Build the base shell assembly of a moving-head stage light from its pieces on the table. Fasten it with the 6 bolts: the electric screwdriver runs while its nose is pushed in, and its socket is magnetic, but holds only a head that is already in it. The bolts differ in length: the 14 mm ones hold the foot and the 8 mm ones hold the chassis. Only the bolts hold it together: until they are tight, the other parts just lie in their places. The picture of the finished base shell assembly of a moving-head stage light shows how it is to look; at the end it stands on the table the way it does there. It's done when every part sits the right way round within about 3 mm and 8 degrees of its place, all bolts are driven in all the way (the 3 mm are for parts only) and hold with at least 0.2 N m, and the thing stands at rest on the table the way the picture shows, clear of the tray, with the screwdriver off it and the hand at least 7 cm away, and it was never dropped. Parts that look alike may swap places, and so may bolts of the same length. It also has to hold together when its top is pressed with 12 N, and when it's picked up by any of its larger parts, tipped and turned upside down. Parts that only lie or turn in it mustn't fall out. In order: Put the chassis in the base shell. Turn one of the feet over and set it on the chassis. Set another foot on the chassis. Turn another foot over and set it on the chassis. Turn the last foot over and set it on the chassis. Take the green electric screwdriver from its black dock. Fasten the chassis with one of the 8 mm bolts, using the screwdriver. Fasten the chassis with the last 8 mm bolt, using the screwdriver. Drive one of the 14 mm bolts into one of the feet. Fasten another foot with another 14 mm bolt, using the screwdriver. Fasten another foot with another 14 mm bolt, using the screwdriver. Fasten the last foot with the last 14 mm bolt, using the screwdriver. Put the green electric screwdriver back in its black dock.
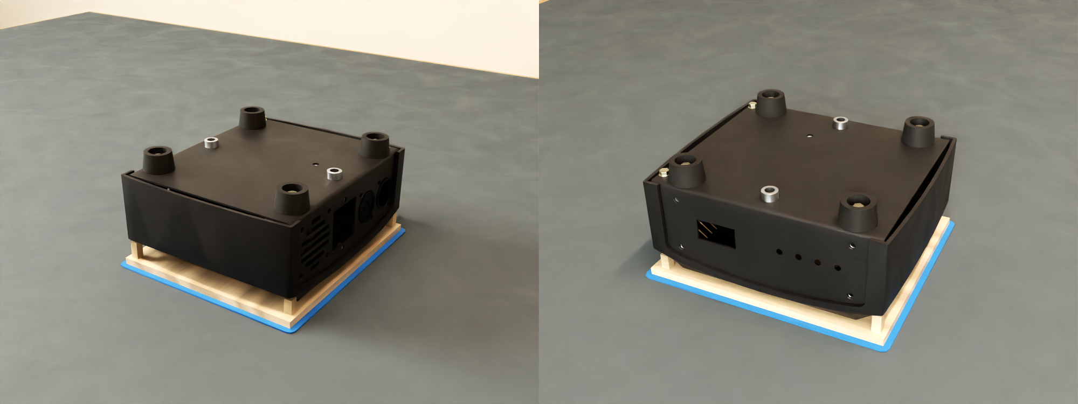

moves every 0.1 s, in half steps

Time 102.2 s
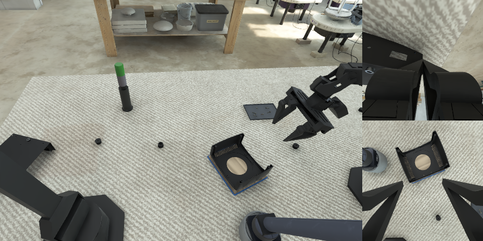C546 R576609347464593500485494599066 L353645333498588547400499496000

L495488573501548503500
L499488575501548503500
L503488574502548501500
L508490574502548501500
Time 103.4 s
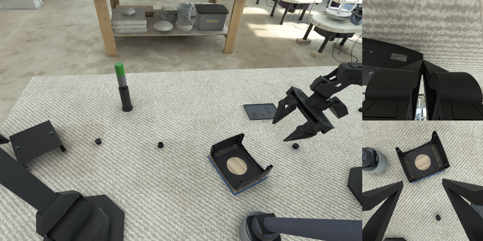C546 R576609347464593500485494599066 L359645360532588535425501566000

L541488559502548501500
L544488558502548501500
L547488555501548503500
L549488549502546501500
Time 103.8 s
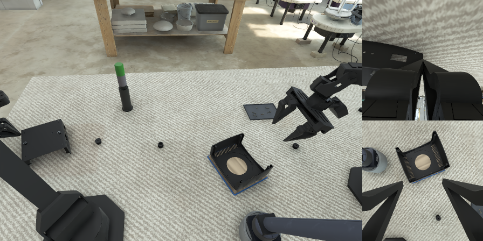C546 R576609347464593500485494599066 L365645367540588526443501582000

L553488546502546501500
L554488543500548500500
L556490539500548500500
L558490538500548500500
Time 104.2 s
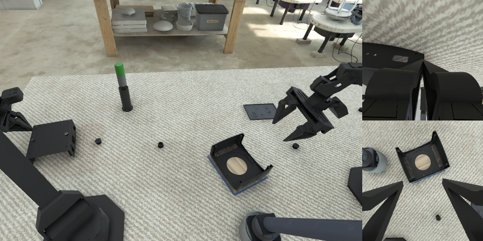C546 R576609347464593500485494599066 L371645372545588517463502593000

L558490533502548501500
L560486528502546501500
L562478522503546503500
L559470519503544503500
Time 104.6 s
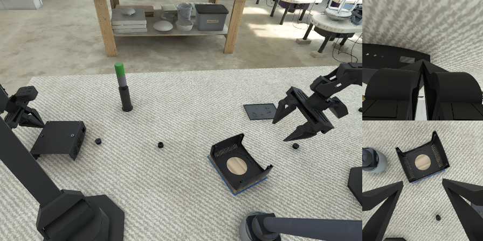C546 R576609347464593500485494599066 L381645375548587503490502599000

L550462520505540504500
L537456521505532504500
L515456521505520504500
L499458519503510503500
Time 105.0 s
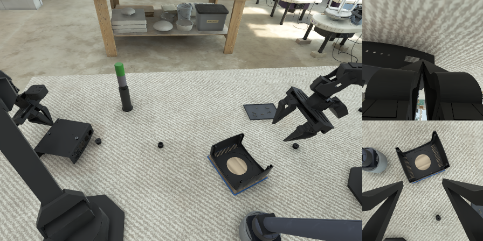C546 R576609347464593500485494599066 L388644377549587493509503600000

L490460515
L487466510
hold
hold
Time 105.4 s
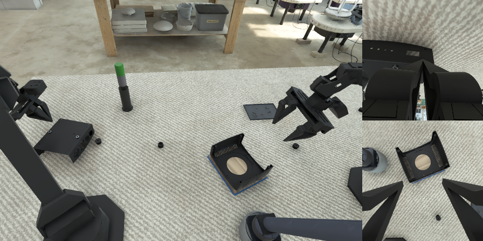C546 R576609347464593500485494599066 L388640378548587492511503599000

hold
hold
hold
hold
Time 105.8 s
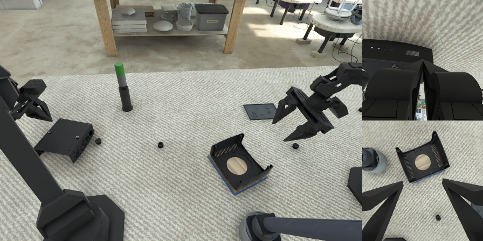C546 R576609347464593500485494599066 L387640378548587492511503599000

hold
hold
hold
hold
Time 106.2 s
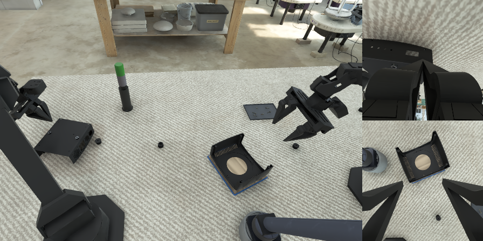C546 R576609347464593500485494599066 L387640378548587492511503599000

hold
L493486506
hold
hold
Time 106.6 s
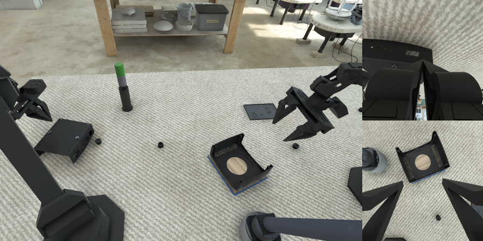C546 R576609347464593500485494599066 L387640378548587492511503599000

hold
hold
hold
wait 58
L497482501502496501500
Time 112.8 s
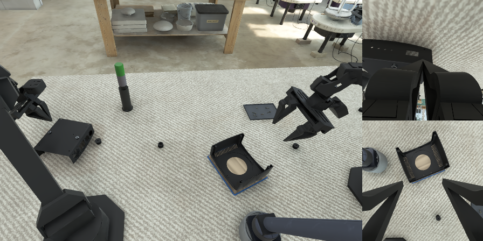C546 R576609347464593500485494599066 L387640378548587493511503599000

L501472496501490498514
L507462488499480491507
L511452478496466483505
L512442468492452476500
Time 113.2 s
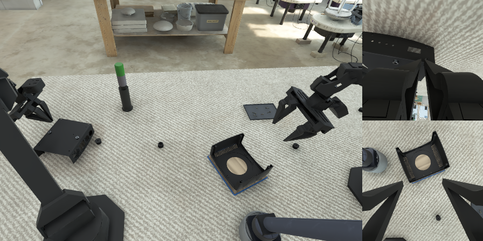C546 R576609347464593500485494599066 L389638377553584494502506600006

L515436463489438468504
L519434458488432465500
L522434455487428463503
L523438453487428463500
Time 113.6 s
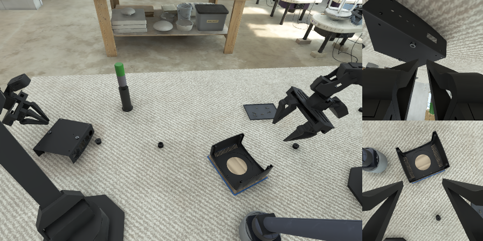C546 R576609347464593500485494599066 L391632370568572509468519593013

L523444451487428463503
L522452449487428463500
L520460448487426463504
L521464446487426463500
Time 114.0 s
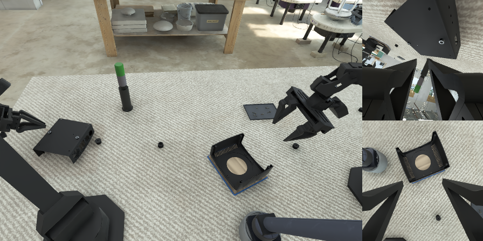C546 R576609347464593500485494599066 L395627361575558531441540570020

L522468444487426463500
L524470445484426464500
L524474445484426464504
L523478447482426463500
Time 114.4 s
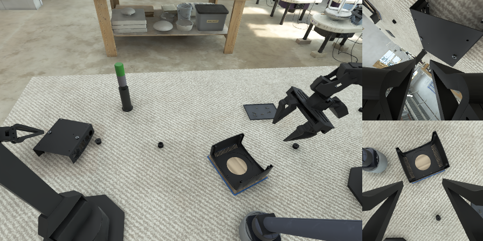C546 R576609347464593500485494599066 L398624353571547553430559541024

L522480449482426463500
L521488452482426463500
L520494459482426463500
L520506465482426463500
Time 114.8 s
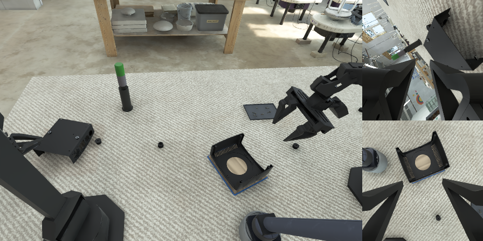C546 R576609347464593500485494599066 L402623345554541574437577504024

L521518474482426463500
L519532484482426463500
L518542492482426463500
L517546500481430465500
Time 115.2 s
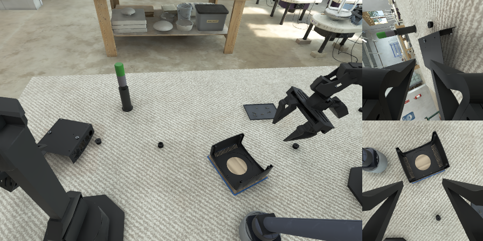C546 R576609347464593500485494599066 L406628340526541587465589469024

L517548505483436467500
L514542508487448473500
L512532509490462481500
L506518507494476489500
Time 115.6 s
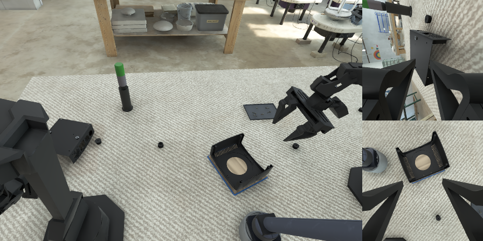C546 R576609347464593500485494599066 L409635341506546589493589455024

hold
hold
hold
hold
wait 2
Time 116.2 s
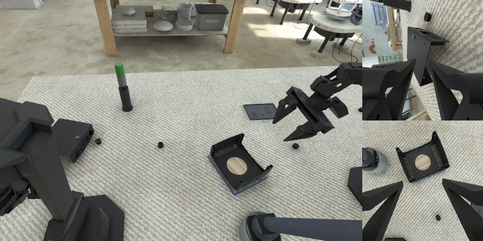C546 R576609347464593500485494599066 L409637341503547588498588453024

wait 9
L497498503
L493498508501500503500
L487500516500500504500
L486504525
L485508533500500506500
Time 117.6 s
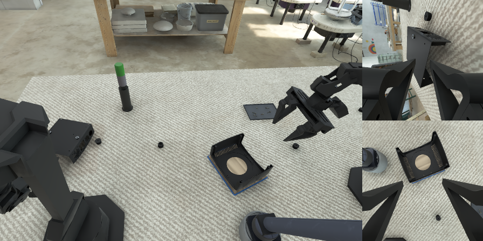C546 R576609347464593500485494599066 L408637343503548588498588452024

L487510538
L488512542
L488512542503498503500
L488510541505498504497
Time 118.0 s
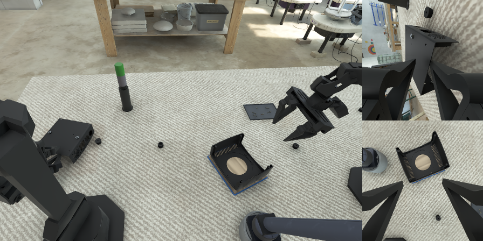C546 R576609347464593500485494599066 L408639348503548588496588452024

L490502532507498503507
L492492525510498502506
L497486514513498499500
L502480507516500498506
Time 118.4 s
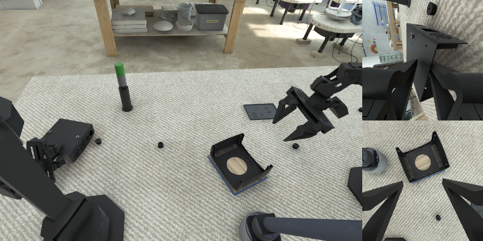C546 R576609347464593500485494599066 L408640353502545590496589456018

L503478503518500498500
L502476501518498498497
L502476501518498498500
L499474502518498498497
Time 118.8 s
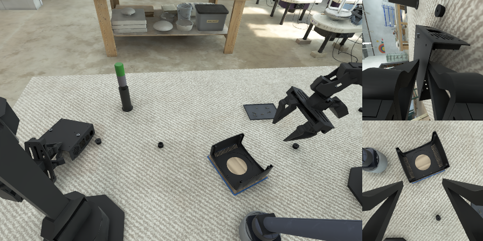C546 R576609347464593500485494599066 L408637353502536593497593464011

L499474502520500499500
L499476502517500500500
L498480499515498499500
L498484499511498500500
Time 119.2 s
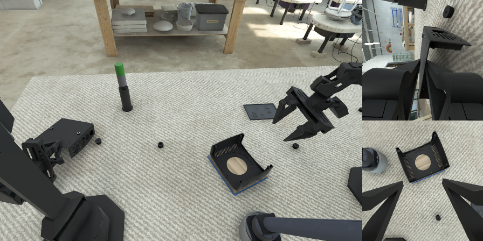C546 R576609347464593500485494599066 L408634353503529596497596471007

hold
hold
hold
L500494500502498501493
hold
